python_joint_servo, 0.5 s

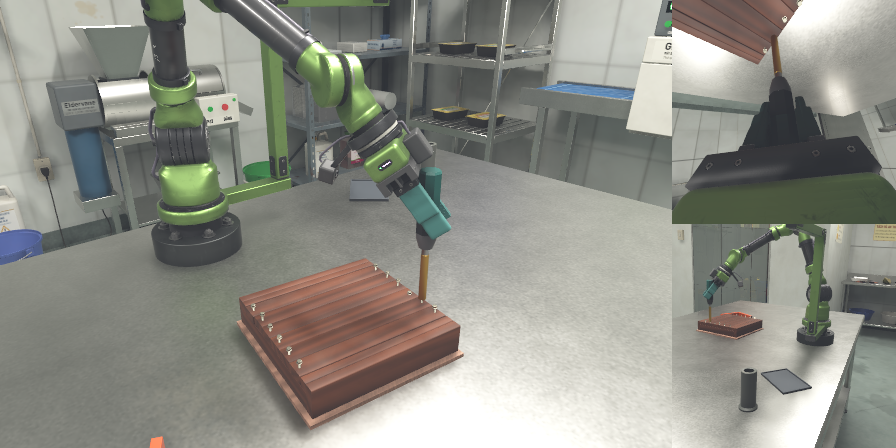R joints 28 21 44 109 2 26 -44, 478 143 178, 46 38 -80, -64 77 0, 32. Camera 847 -312 432, -72 56 -41, 62 78 -2
arm.servo_j([0.486, 0.359, 0.763, 1.906, 0.037, 0.461, -0.769])
arm.gripper.move(0.032)

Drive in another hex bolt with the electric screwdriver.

arm.servo_j([0.484, 0.367, 0.762, 1.918, 0.041, 0.439, -0.765])
arm.gripper.move(0.000)
